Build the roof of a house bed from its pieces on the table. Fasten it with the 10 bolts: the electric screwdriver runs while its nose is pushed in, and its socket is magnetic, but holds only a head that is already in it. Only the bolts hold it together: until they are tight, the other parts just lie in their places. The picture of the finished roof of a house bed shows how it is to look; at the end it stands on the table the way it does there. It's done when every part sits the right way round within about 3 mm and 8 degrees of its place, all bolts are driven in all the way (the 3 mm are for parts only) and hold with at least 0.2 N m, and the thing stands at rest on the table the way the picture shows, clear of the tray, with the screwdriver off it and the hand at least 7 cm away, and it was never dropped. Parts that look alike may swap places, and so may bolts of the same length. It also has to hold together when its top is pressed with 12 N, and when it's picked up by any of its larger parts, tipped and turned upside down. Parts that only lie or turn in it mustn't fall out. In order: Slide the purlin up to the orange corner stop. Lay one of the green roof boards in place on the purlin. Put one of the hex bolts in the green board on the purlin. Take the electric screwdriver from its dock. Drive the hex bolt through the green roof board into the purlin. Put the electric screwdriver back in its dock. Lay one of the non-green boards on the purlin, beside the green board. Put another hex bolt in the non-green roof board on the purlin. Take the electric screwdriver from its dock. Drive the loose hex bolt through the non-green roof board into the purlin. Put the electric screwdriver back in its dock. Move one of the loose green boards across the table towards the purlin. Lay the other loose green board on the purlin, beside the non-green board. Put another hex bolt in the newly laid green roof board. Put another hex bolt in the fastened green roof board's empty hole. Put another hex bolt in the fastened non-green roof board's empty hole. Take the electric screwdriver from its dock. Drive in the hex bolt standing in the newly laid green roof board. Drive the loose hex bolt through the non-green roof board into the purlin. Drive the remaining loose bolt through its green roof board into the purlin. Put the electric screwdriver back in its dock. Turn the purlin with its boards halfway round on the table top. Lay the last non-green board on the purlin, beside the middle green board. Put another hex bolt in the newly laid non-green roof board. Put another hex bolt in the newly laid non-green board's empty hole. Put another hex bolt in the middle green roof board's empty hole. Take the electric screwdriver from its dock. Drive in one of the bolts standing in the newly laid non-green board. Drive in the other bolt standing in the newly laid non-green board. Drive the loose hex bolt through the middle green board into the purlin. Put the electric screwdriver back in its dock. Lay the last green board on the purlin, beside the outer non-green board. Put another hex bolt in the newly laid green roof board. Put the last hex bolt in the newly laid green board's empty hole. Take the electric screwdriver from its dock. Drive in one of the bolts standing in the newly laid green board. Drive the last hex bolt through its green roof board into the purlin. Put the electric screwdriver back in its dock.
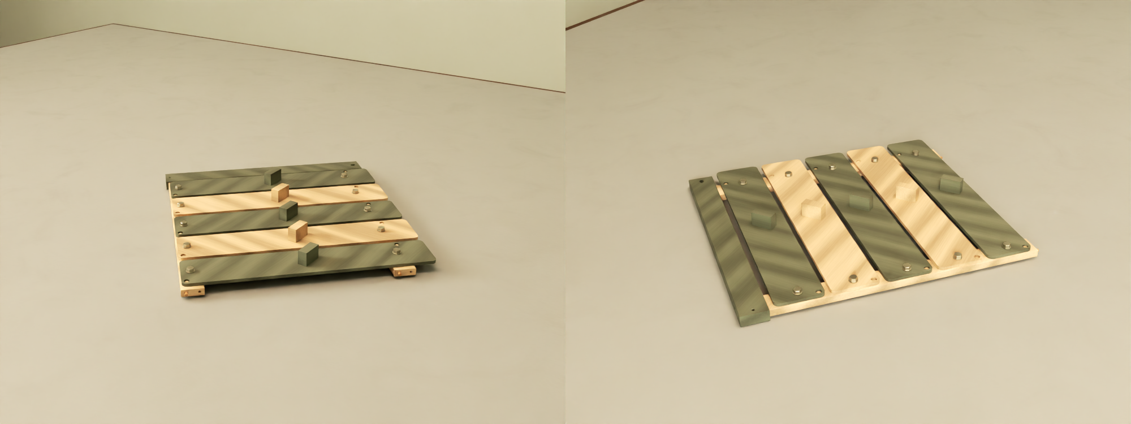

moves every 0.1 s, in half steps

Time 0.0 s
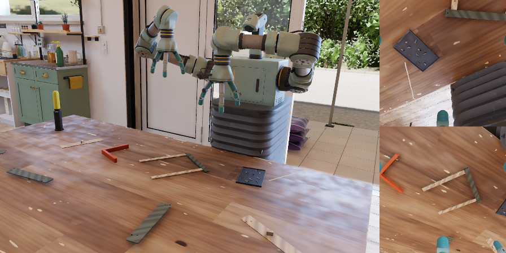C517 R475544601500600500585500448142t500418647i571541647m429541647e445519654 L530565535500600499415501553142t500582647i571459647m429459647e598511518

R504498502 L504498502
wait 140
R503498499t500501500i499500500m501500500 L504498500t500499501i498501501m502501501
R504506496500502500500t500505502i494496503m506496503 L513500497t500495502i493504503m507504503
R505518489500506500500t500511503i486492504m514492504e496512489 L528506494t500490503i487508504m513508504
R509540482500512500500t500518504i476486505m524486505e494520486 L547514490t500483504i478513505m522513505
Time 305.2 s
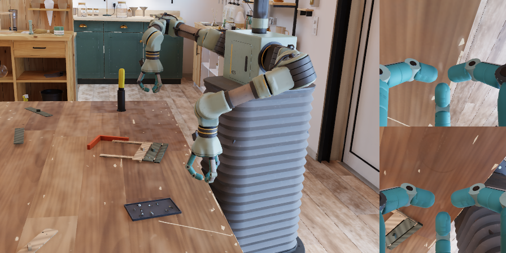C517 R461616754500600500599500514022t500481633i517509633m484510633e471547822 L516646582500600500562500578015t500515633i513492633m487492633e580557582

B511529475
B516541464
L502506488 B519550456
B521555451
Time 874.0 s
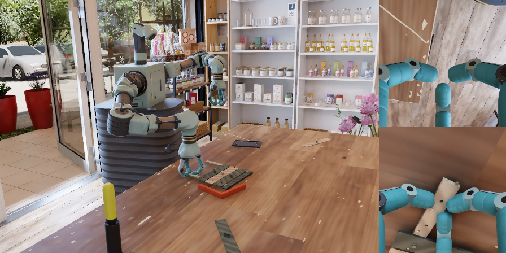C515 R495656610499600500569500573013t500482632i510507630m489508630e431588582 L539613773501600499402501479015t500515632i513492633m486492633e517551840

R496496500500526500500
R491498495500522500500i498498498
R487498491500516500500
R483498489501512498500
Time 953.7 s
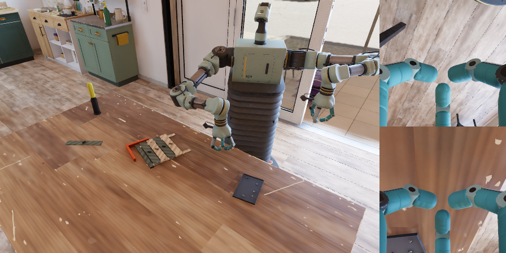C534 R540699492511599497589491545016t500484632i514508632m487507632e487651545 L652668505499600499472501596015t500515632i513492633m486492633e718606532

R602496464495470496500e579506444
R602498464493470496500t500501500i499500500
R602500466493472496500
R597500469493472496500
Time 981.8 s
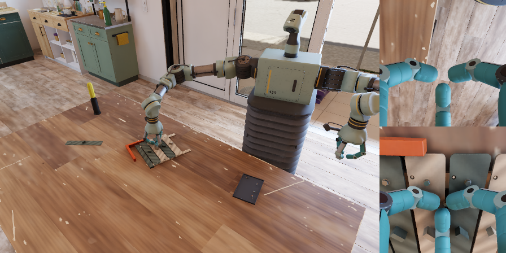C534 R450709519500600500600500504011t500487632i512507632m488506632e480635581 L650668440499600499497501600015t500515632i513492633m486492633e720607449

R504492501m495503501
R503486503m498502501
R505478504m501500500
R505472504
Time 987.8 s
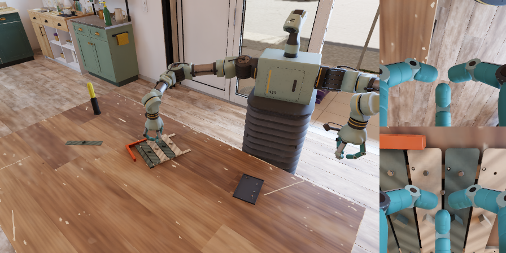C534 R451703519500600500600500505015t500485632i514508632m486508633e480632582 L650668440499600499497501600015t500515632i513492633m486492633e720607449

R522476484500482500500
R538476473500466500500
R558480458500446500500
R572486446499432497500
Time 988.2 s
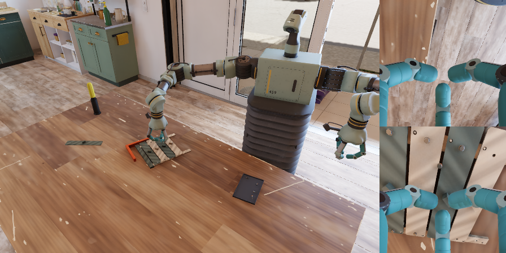C534 R459699513500600500596500530015t500485632i514508632m486508633e480632580 L650668440499600499497501600015t500515632i513492633m486492633e720607449

R583490439499420497500
R588494436498416499500
R591498435498414499500e498500442
R593500434498414499500
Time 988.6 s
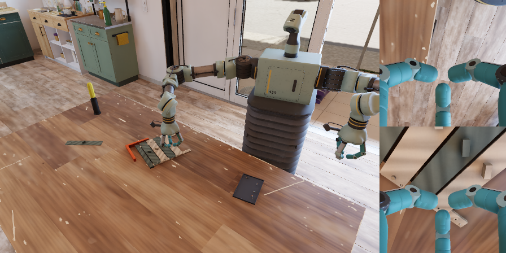C534 R475699501501600499566500575015t500485632i514508632m486508633e479632572 L650668440499600499497501600015t500515632i513492633m486492633e720607449

R593498434498414499500
R593500436498414499500
R593500434496414499500
R593502434496414499500
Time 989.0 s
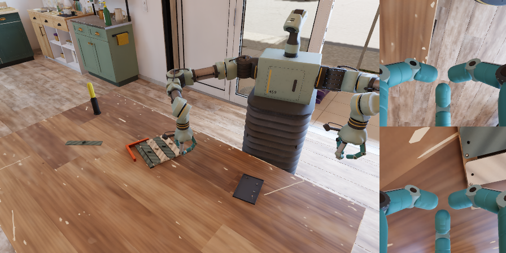C534 R492700487502600499515501599015t500485632i514508632m486508633e480633559 L650668440499600499497501600015t500515632i513492633m486492633e720606449

R592500431496414499500
R590500431496416499500
R589498433496416499500
R591498435496414499500
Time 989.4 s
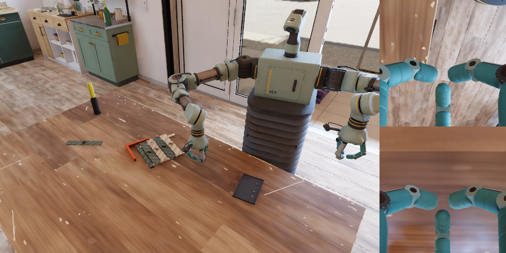C534 R509700474504600498460503592015t500485632i514508632m486508633e483633543 L650668440499600499497501600015t500515632i513492633m486492633e720606449

R593498436494414500500
R593502436494414500500
R592502438494414500500
R592502438494414500500
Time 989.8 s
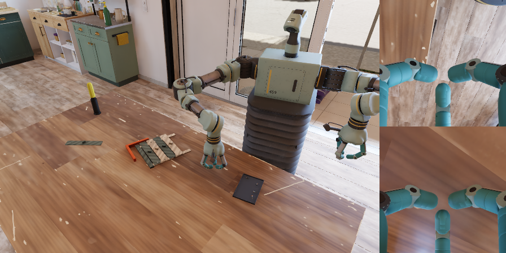C534 R525701463505600498421505561015t500485632i514508632m486508633e490633527 L651668440499600499497501600015t500515632i513492633m486492633e720606449

R590500437494416500500
R589500434494416500500
R587502434494414500500
R586502431494414500500
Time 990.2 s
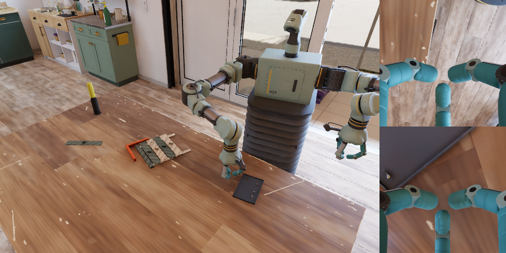C534 R544702448506600497400506503015t500485632i514508632m486508633e501631511 L651668440499600499497501600015t500515632i513492633m486492633e720606449

R584504435493416502500
R581506438491420501500
R569512449492432499500
R555518461494448500500
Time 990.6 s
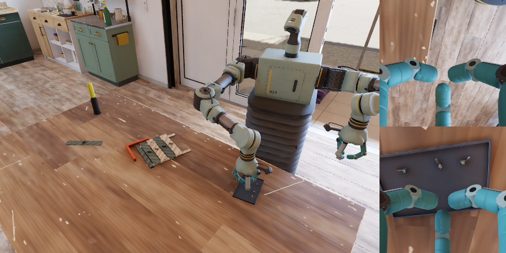C534 R559704436507600496411505455015t500485632i514508632m486508633e514630498 L651668440499600499497501600015t500515632i513492633m486492633e720606449

R533522477496468501500
R518522491498482499500
R506514500
R501508503
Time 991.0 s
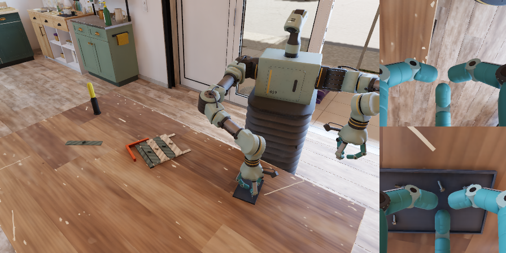C534 R562708434508600496417505445015t500485632i514508632m486508633e519633494 L651668440499600499497501600015t500515632i513492633m486492633e720606449

hold
hold
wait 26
R501498503
R504502499497496497500
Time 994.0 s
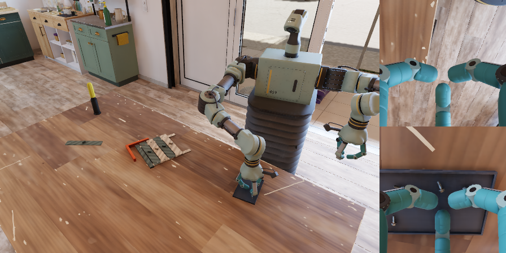C534 R562708434508600496417504445015t500485632i514508632m486508633e519633494 L651668440499600499497501600015t500515632i513492633m486492633e720606449

R509504499496494492500
R509504499495492490500
R509504499495492490500
R507506498496494492500
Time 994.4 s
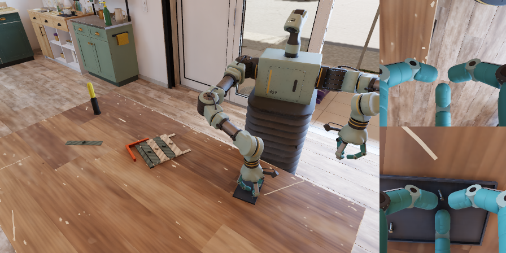C534 R564709433514599494420508441015t500485632i514508632m486508633e519635495 L651668440499600499497501600015t500515632i513492633m486492633e720606449

R505508497497496495500
R504506499
R503506503
R501504504
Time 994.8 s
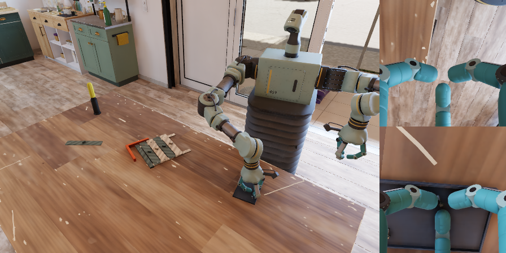C534 R565711432515599493421508440014t500485632i514508632m487507632e519637495 L651668440499600499497501600015t500515632i513492633m486492633e720606449

hold
R499504504t500501501i499500501m500500502
Rt500504501i496498501m503498502
Rt500504500
R501502504t500505500i495497500m503498502
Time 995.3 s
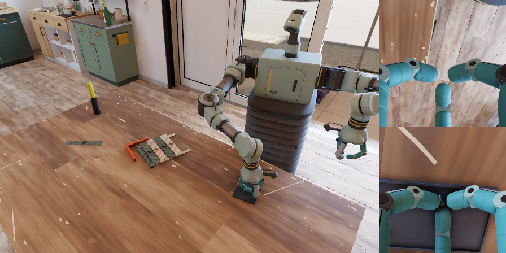C534 R565711433515599493421508440008t500488633i511506633m491505631e519637495 L651668440499600499497501600015t500515632i513492633m486492633e720606449

Rt500505500i495497500m503498502
Rt500505500i495497500m503498501
Rt500500499i499499499m499500500
R501500504t500500499i498499498m501500499
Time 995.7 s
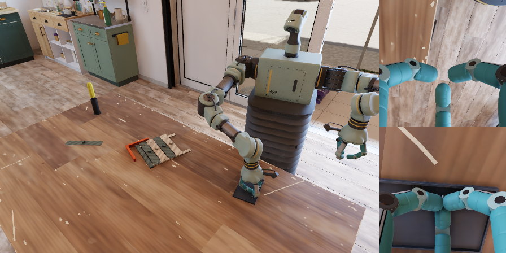C534 R565711433515599493421508440001t500492633i508505634m493504632e519637495 L651668440499600499497501600015t500515632i513492633m486492633e720606449

R501498504
R501490504t500501499
R499482502
R499474502m501499499
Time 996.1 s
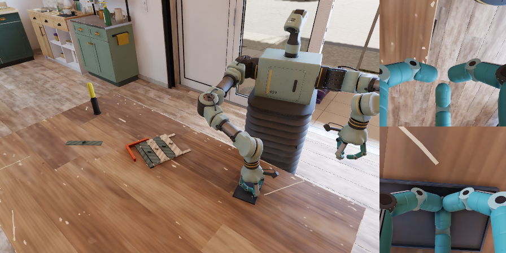C534 R565710433515599493421508440001t500491632i507504632m493504632e519636495 L651668440499600499497500600015t500515632i513492633m486492633e720606449

R499470502
R499476502
hold
hold
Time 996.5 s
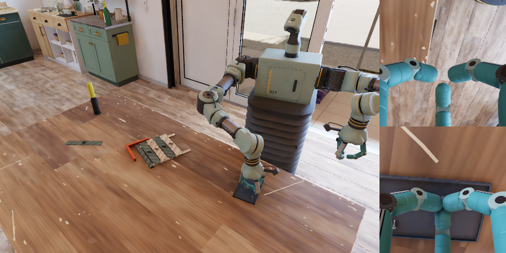C534 R565706433515599493421508440001t500491632i507504632m493504632e518634495 L651668440499600499497501600015t500515632i513492633m486492633e720606449

hold
hold
Rm501500500
hold
hold
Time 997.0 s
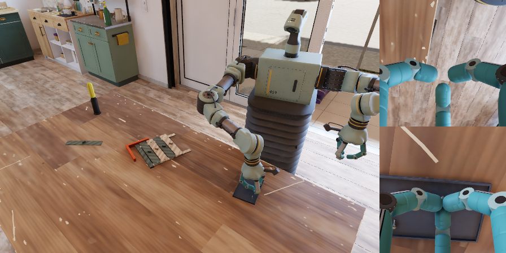C534 R565706433515599493421508440001t500491632i507504632m493504632e518634495 L651668440499600499497501600015t500515632i513492633m486492633e720606449

hold
hold
Rm501499499
hold
hold
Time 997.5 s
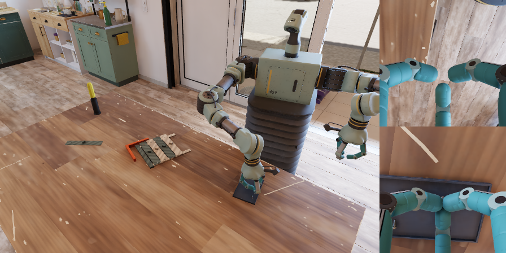C534 R565706433515599493421508440001t500491632i507504632m493504632e518634495 L651668440499600499497501600015t500515632i513492633m486492633e720606449

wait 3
R499496502
R499490502
R499484502
R496474505
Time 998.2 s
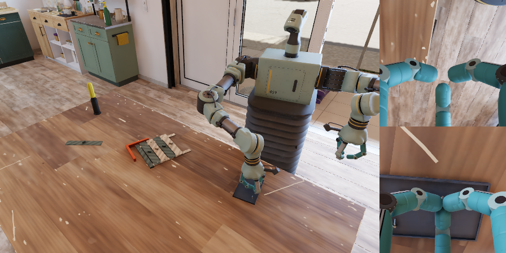C534 R565705432515599493421508440001t500491632i507504632m493504632e518633495 L651668440499600499497501600015t500515632i513492633m486492633e720606449

R488468511
R474468521500504500500
R456474532502508501500
R435484544504512501500e451496541
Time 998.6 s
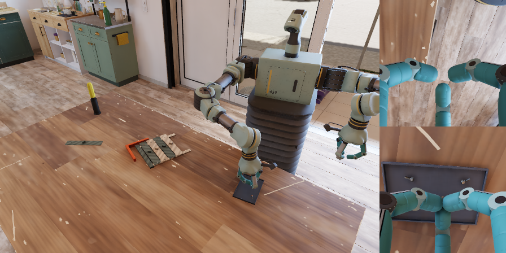C534 R561700435515599493419508442001t500491632i507504632m493504632e513629498 L651668440499600499497501600015t500515632i513492633m486492633e720606449

R417492553503514503500
R409498561505516504500t500501500
R406498562505516504500
R407500560505516504500
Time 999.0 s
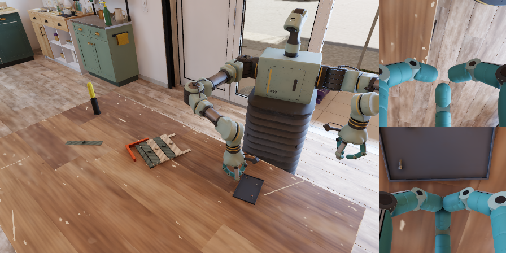C534 R545699446512599494414508450001t500491633i507504632m493504632e502628509 L650668440499600499497501600015t500515632i513492633m486492633e720606449

R405502559503516503500
R405502559503516503500
R407502560503516503500
R407502560505516504500
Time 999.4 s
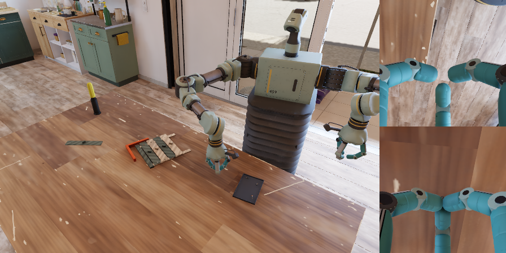C534 R527700457510599495409507459001t500491633i507504632m493504632e492627523 L651668440499600499497501600015t500515632i513492633m486492633e720606449

R407502560505518504500
R407502560505518504500m502500499
R406504562503518505500
R404504563503516505500
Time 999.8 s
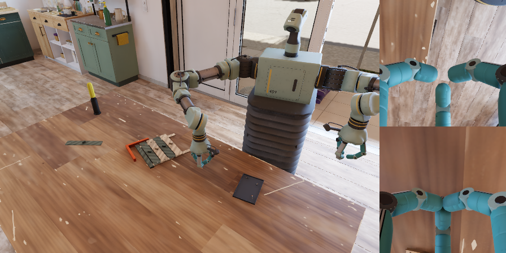C534 R509701468507600497405506471001t500491633i507504632m493505632e485626536 L650668440499600499497501600015t500515632i513492633m486492633e720606449

R402502562503516505500
R402502561503516505500m501499499
R404502561503518505500
R405500559503518505500
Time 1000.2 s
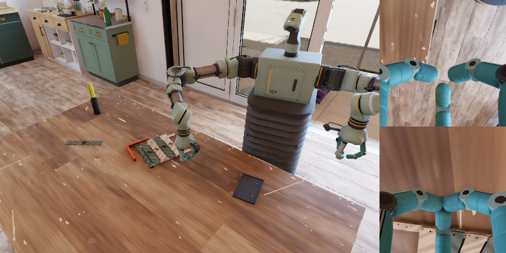C534 R490702479504600498402503481001t500491633i507504632m493504632e481625549 L650668440499600499497501600015t500515632i513492633m486492633e720606449

R405500559503516503500
R408502556503516503500
R415508552503514505500
R435514544503512505500
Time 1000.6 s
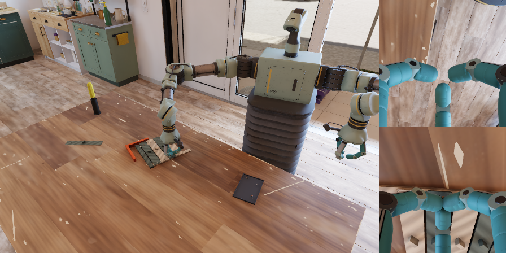C534 R472703490502600499400502492001t500491633i507504632m493504632e480625558 L650668440499600499497501600015t500515632i513492633m486492633e720606449

R453518533501508504500
R475520519501506503500
R489518507
R499512502
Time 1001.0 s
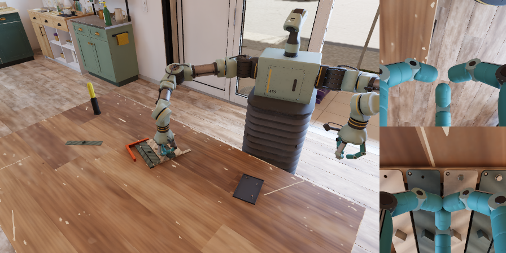C534 R466707494500600500400500496001t500491633i507504632m493504632e479627561 L650668440499600499497501600015t500515632i513492633m486492633e720606449

R502504501
hold
Rt500501499
hold
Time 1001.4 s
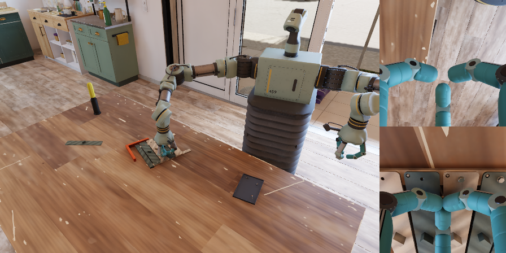C534 R466708494500600500400500496001t500491633i507504632m493504632e479627560 L650668440499600499497501600015t500515632i513492633m486492633e720606449

hold
hold
hold
hold
R501498503
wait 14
Ri499500499
hold
